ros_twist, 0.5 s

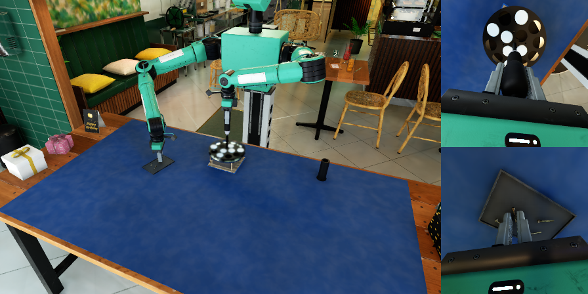R 592 -323 25, 0 0 -100, 92 40 0, 9. L 441 3 258, 0 0 -100, -97 -26 0, 35. Base. Camera 1598 478 915, -76 -34 -55, -40 91 0

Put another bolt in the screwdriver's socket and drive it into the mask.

right_twist: {linear: {x: 0.000, y: 0.000, z: -0.018}, angular: {x: 0.00, y: -0.01, z: 0.00}}
right_gripper: {position: 0.009}
left_twist: {linear: {x: 0.000, y: 0.000, z: 0.000}, angular: {x: 0.00, y: 0.00, z: 0.00}}
left_gripper: {position: 0.000}
cmd_vel: {linear: {x: 0.000, y: 0.000}, angular: {z: 0.000}}
